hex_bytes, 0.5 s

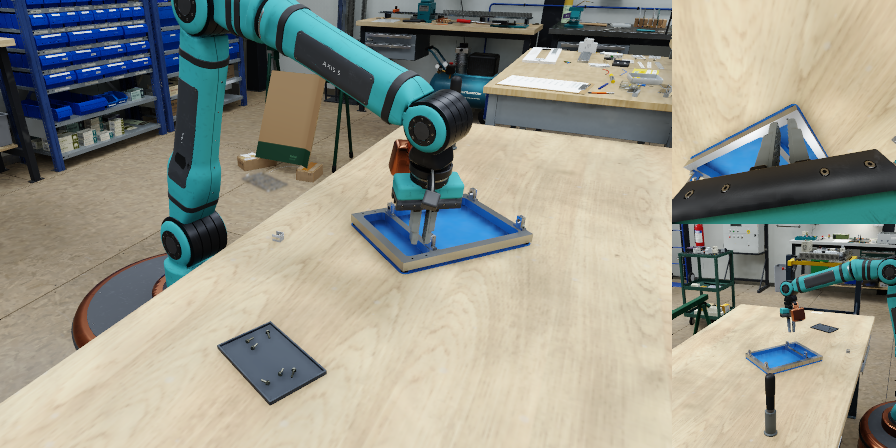R 153 429 823, -2 98 18, -99 0 -10, 12. Base. Camera 518, 0 44 90, 100 0 0

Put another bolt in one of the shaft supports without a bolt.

AF6C777A98A75629AFE41800800800
